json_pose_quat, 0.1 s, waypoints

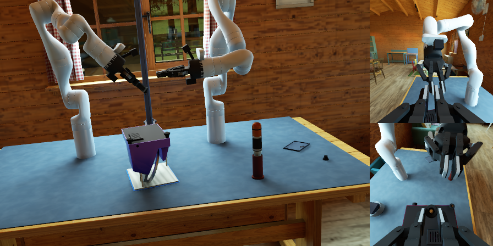R 413 -19 380, -11 67 -74, 98 18 1, 23. L 431 75 419, 0 -100 -5, -100 0 2, 10. Camera 1786 22 599, -96 8 -27, 11 99 -8
{"right": {"position": [0.413, -0.019, 0.380], "rotation": [0.276, -0.597, -0.716, -0.235], "gripper": 0.023}, "left": {"position": [0.431, 0.075, 0.419], "rotation": [0.490, 0.518, -0.509, 0.482], "gripper": 0.010}}

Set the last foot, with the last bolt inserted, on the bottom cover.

{"right": {"position": [0.393, -0.016, 0.340], "rotation": [0.302, -0.501, -0.787, -0.196], "gripper": 0.000}, "left": {"position": [0.436, 0.124, 0.419], "rotation": [0.469, 0.506, -0.537, 0.485], "gripper": 0.015}}
